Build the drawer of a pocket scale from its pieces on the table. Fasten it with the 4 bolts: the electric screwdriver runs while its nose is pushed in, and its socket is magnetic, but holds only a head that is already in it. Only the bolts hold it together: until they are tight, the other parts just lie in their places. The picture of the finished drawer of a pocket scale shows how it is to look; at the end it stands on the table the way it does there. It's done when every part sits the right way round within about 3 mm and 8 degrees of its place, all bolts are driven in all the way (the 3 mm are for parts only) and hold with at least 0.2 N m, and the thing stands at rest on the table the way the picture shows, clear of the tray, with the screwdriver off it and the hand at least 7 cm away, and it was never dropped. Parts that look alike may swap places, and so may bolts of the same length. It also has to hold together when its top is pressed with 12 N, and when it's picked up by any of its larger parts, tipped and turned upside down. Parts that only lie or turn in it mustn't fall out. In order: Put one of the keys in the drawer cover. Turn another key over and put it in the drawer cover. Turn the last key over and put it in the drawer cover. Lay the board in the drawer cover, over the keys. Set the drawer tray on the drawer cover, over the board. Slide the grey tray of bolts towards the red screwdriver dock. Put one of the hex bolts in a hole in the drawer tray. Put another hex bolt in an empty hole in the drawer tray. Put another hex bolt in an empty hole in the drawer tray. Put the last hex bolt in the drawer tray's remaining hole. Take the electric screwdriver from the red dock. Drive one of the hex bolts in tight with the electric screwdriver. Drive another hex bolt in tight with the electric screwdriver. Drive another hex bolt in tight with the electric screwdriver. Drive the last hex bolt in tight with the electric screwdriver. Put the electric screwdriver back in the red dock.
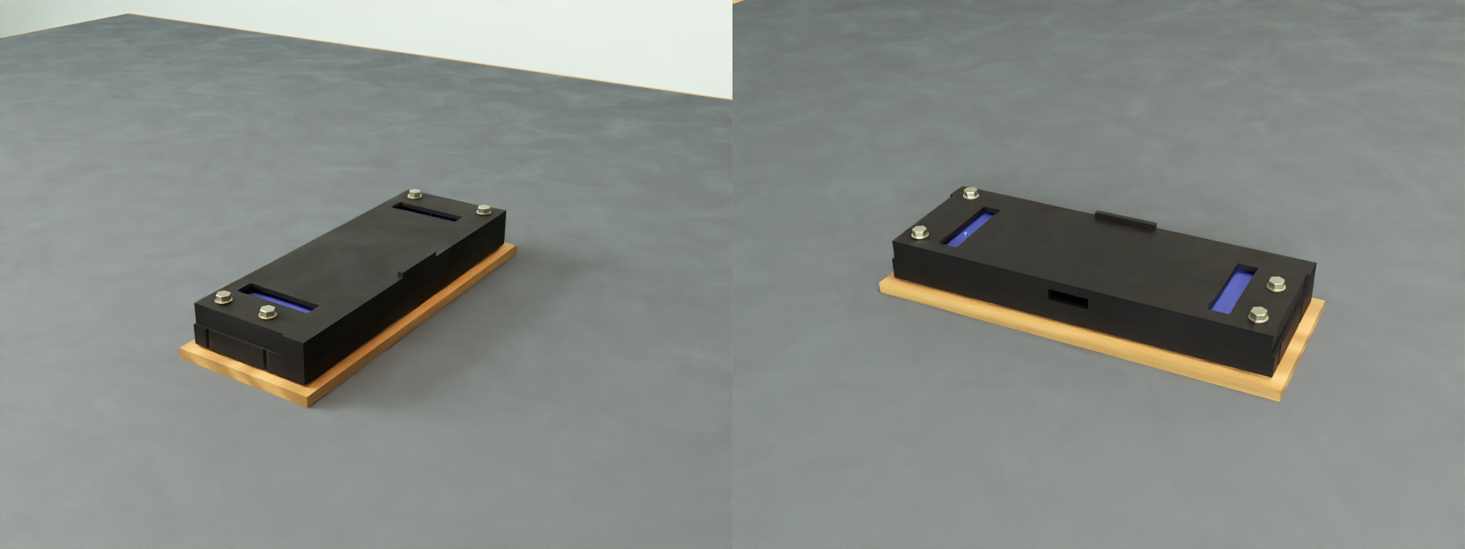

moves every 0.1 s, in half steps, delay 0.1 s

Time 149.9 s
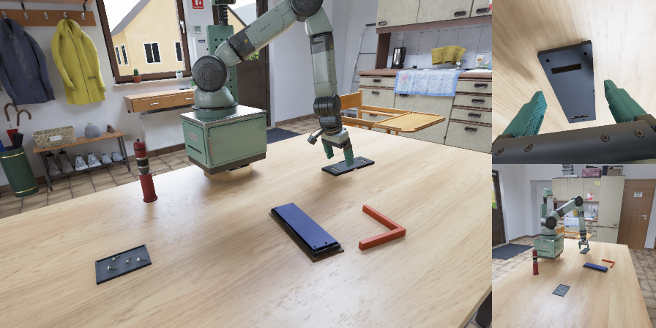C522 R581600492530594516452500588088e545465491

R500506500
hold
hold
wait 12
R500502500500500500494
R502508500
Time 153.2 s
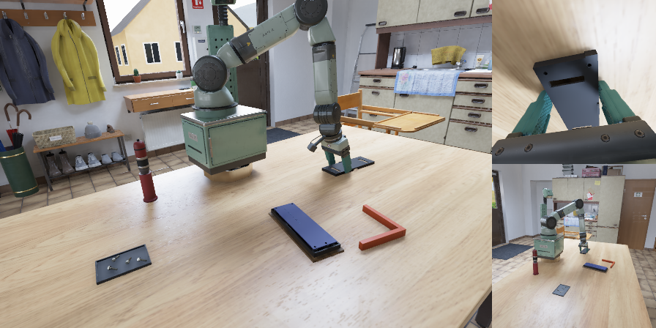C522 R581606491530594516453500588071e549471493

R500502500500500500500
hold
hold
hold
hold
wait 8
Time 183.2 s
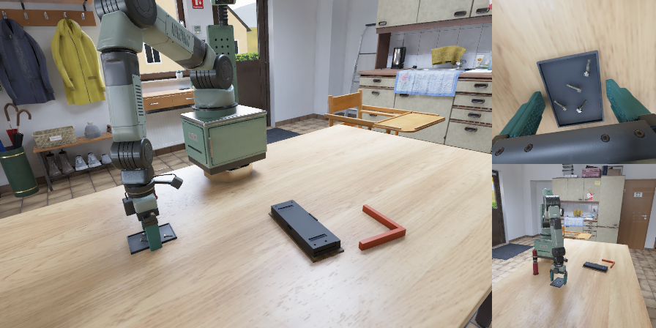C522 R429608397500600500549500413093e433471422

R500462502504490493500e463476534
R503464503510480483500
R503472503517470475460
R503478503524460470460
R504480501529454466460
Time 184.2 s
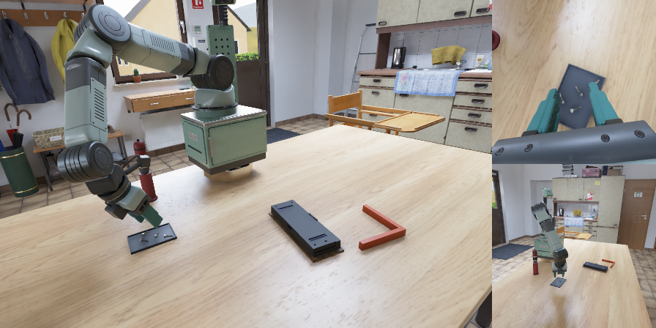C522 R431595398523585548590500456038e413484428

R506486499544452485500
R506494499539458493500
R504506499532466496500
R504520499524474498500
R504532499518480500500
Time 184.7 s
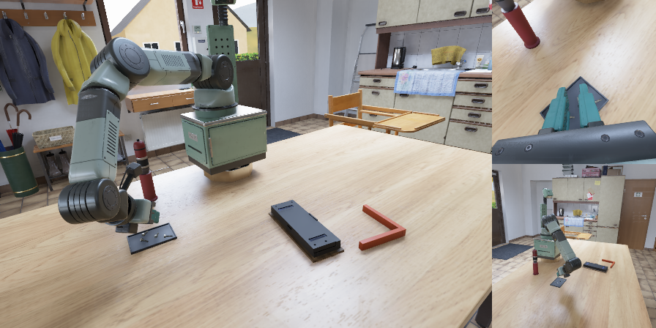C522 R432594398507562578600500491018e425502415

R502532500
R500526500504496499500
R498516500
R500512500
R500508500
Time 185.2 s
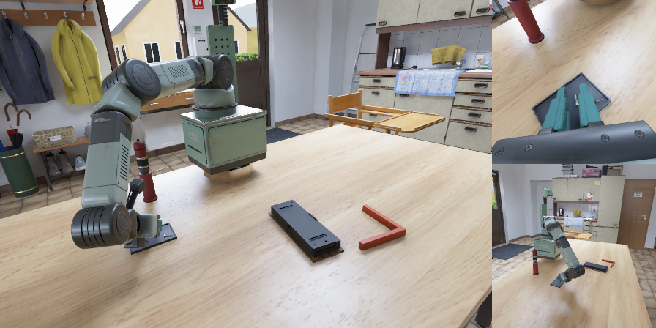C522 R432600398502557582600499497018e431513412

R500506500
hold
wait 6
R500502500500500500496
R500506500
R502510501500498500500
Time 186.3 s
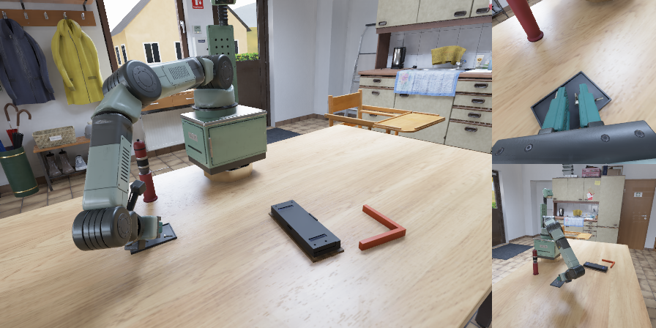C522 R432601398502557582600500497018e431514412

R502510501
R500508500
R500508498
R500508500
R500508500
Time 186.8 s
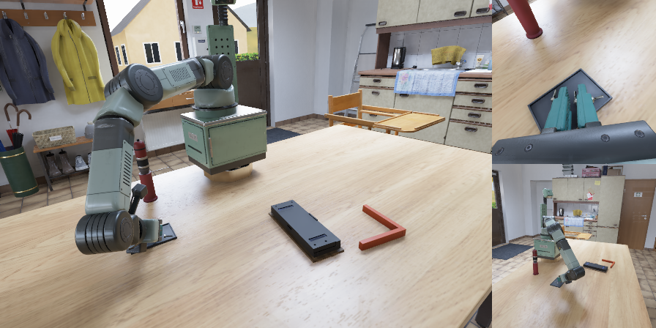C522 R432603398502557582600500498014e431516412

R500508500
R500508500
R500506500
R500500500
hold
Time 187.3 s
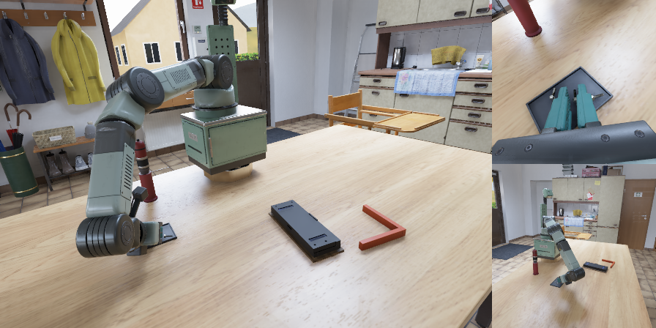C522 R432605398502557582600500498014e432518412

hold
hold
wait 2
R500500502500500500485
hold
hold
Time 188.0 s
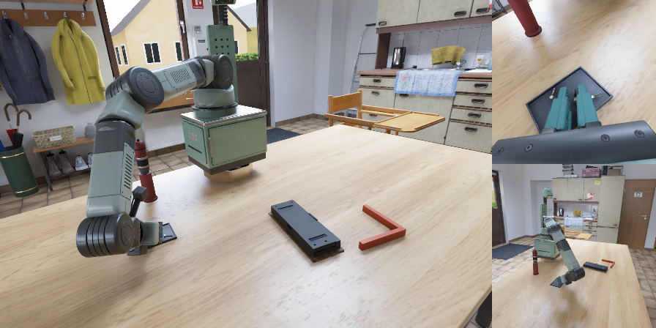C522 R432605398502557582600500498010e432517412

hold
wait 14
R502496500
R501478498498498500500
R505458497496496501500
R521446493492488500500
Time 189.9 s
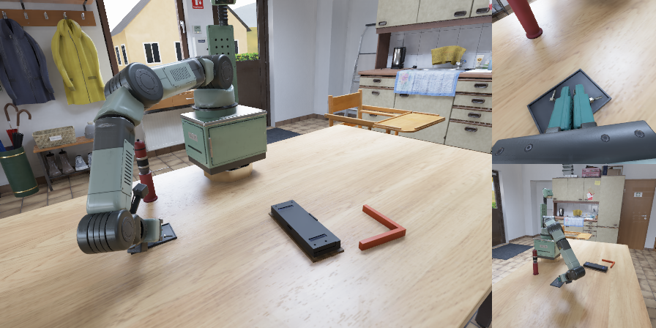C522 R433602398501558582600500499008e432516412

R538448489485478499500
R556460484475466498500
R566480482470458495500
R575490480467452492500e540426503
R581492478465448490500
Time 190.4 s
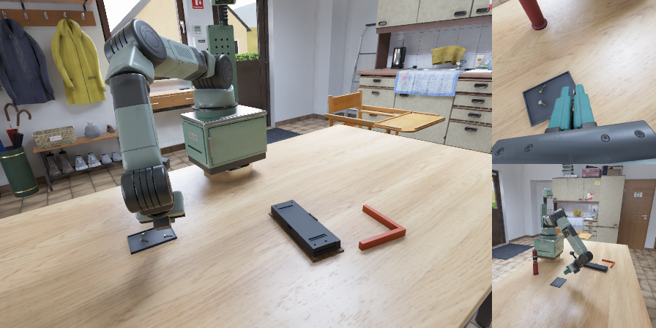C522 R445592395482572567596500526008e437494411

R582492480466448486500
R581492485467448481500
R578492489470450478500e517444519
R579492495469448475500
R575494502473448472500
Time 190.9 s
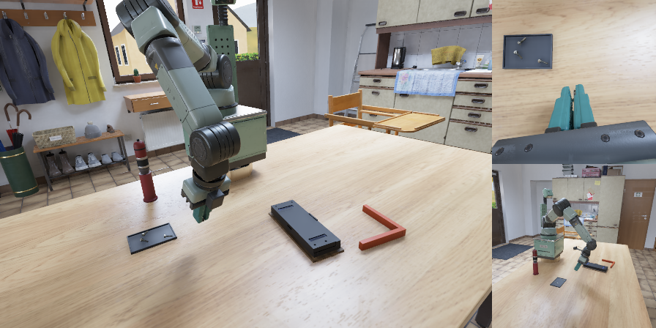C522 R466590391472591531574500567008e446477414

R573494511476448471500
R572494517480448468500
R570494524482448467500e482472521
R567494531485448464500
R565494538489448464500
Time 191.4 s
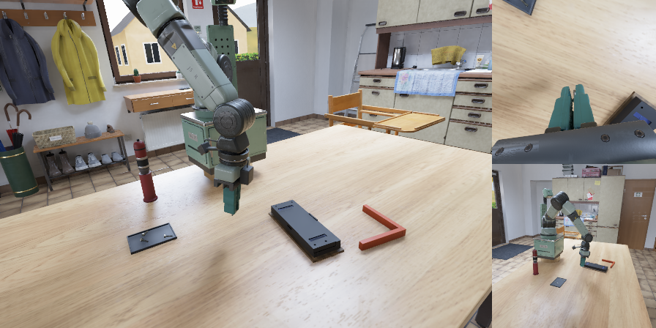C522 R485589396492600503535500594008e446467420

R564496542493450463500
R563498547495450462500
R563498548499450461500e443534502
R561498549503448462500
R555502542505454468500
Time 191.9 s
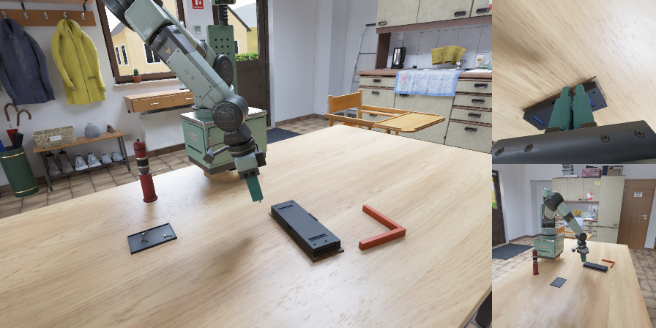C522 R501588408525597503489500599008e437468422

R548508538506462472500
R533520525505474480500
R520532516503484489500
R512532507503492495500e495546487
R505522503501496498500
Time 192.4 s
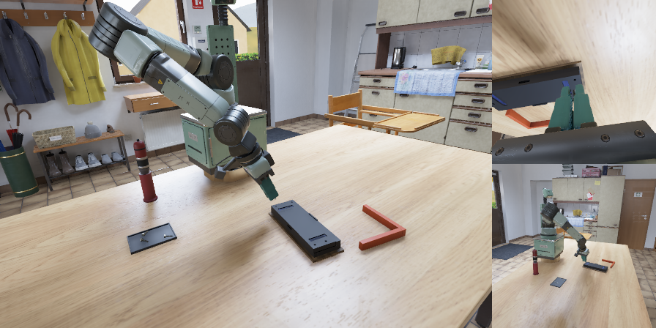C522 R511592415540590515463500593008e426485419

R500514500
R498510500
R500508500
R500506498
hold
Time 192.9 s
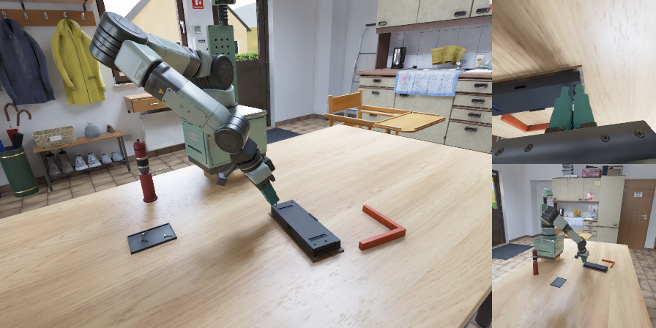C522 R511595415541590516462500593008e426490417

hold
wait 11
R500502502
R500504502
R500506502
R500504502
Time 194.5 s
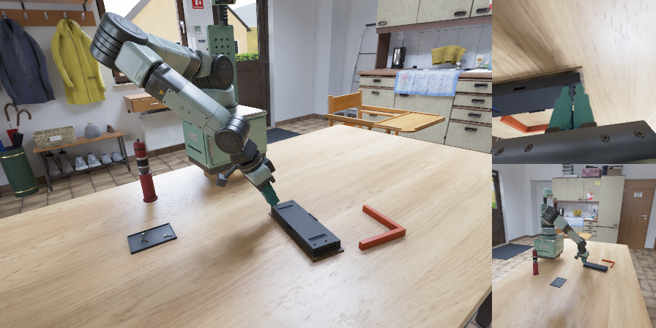C522 R511596416541590516462500593008e426490417

R500504502
hold
R498502500
hold
hold
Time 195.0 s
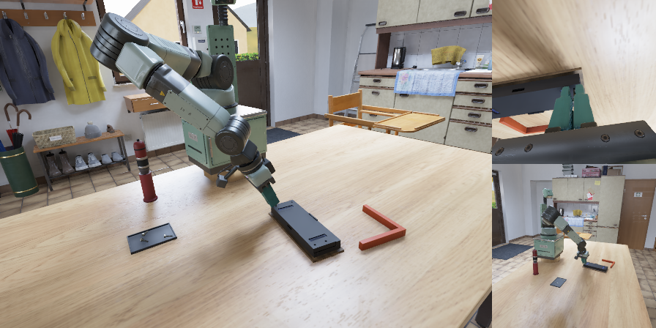C522 R511597416541590516462500593008e427490417

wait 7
R500502502
R500506502
R500508500
R500508500
R500500500
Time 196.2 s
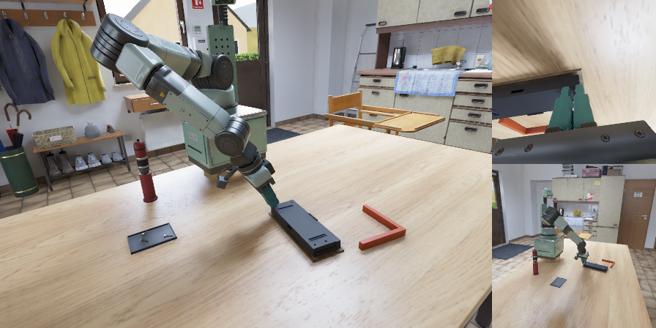C522 R511598416541590516462500593008e427491417

hold
hold
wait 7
R500502500
hold
R500504500
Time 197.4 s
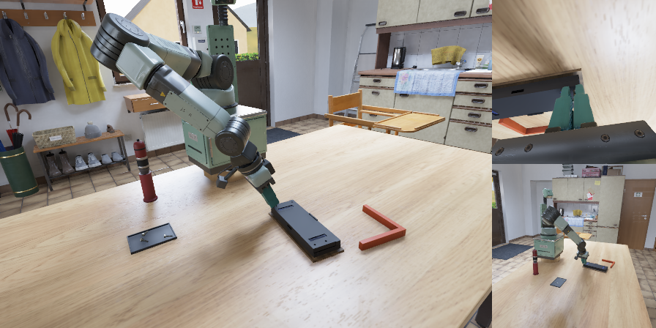C522 R511598416541590516462500593008e427491417

hold
R500502500
R500502500
hold
R500502500
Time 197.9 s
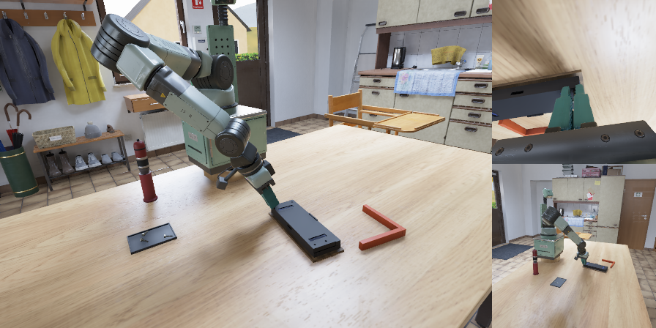C522 R511598416541590516462500593008e427491416

R500502500
R500504500
hold
R500502500
R500502500
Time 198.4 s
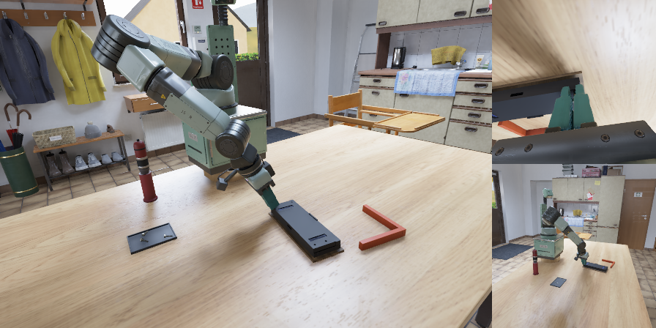C522 R511599416541590516462500593008e427491416

hold
R500502500
R500502500
R500504500
hold
R500502500
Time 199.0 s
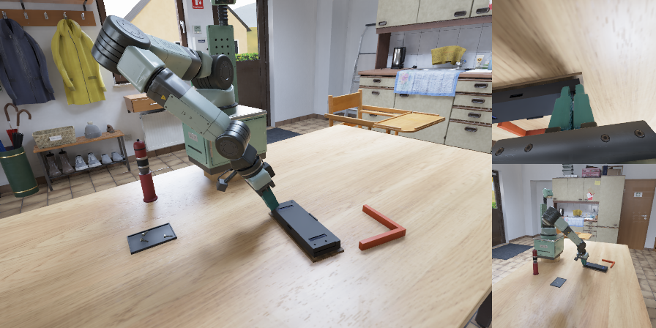C522 R511600416541590516462500593008e428492416

R500502500
hold
R500504500
hold
R500502500
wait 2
R498502499
R496502501
R499502502
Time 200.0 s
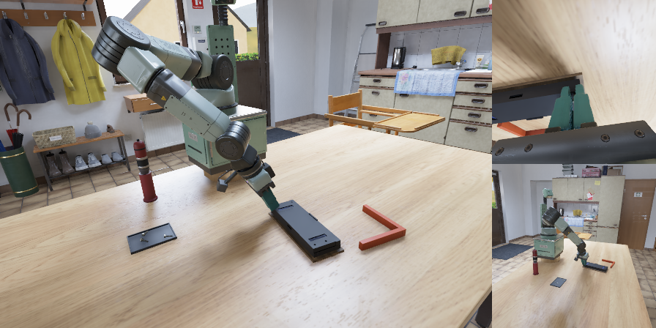C522 R511600416541590516462500593008e428492416

R501502504
R501502504
hold
R502502501
R504504499
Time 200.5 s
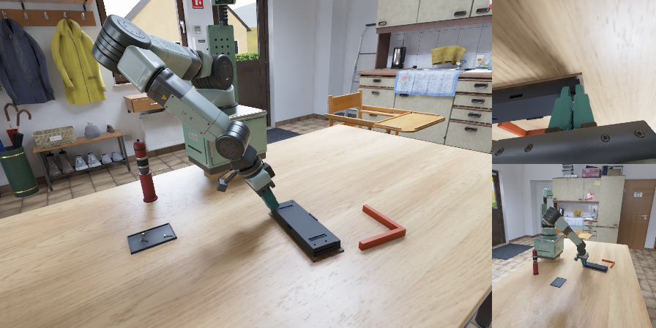C522 R511600416541590516462501593008e428492416

R502502500
hold
R499502496
R497502497
hold
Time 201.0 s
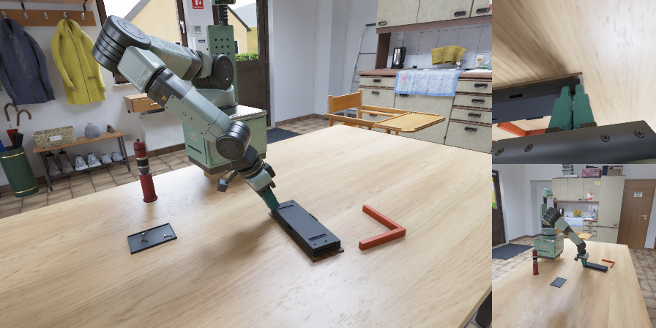C522 R511600416541590516462500593008e428492416

hold
R500502500
R500504500
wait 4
R500502500
R500502500500500500500
hold
R498502500
R496502501
hold
R495502503
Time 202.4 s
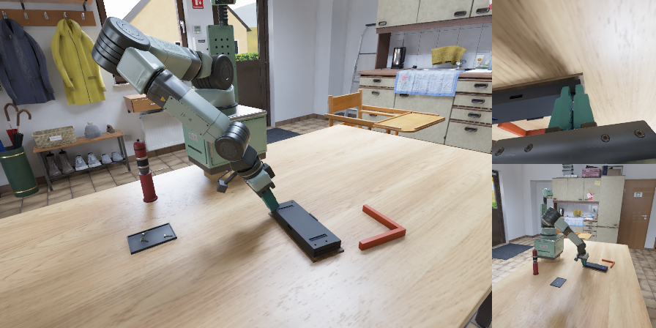C522 R511600416541590516462500593008e427493416

R493502506
R495502505
R498502507
hold
R501504506
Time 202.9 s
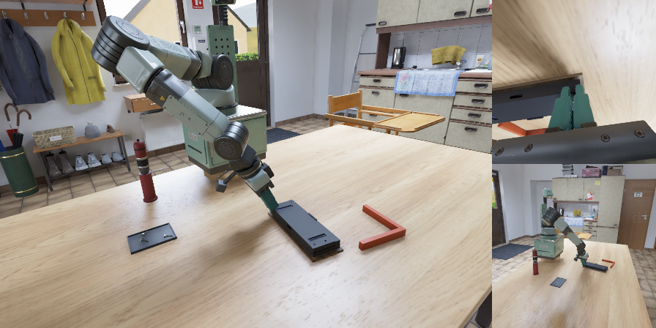C522 R510600416541590516463501593008e427492416

R503504505
R506502507
hold
R507502504
R504502501
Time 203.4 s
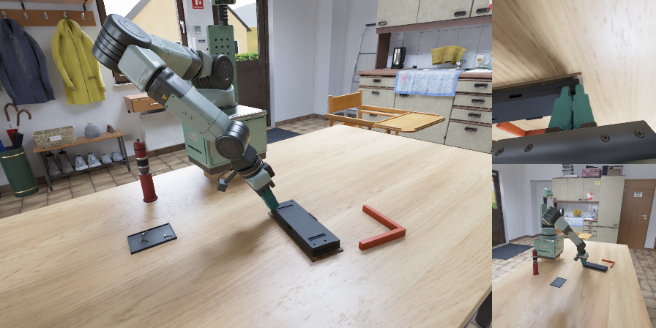C522 R511600417541590516463500593008e428491416

R504502499
hold
R500502498
hold
hold
